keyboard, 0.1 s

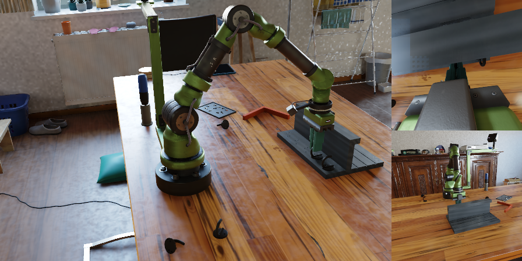R 352 624 1141, 0 100 0, 30 0 -95, 6. Camera 1447, -2 44 90, 100 4 0

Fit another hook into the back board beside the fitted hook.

> f1 x6
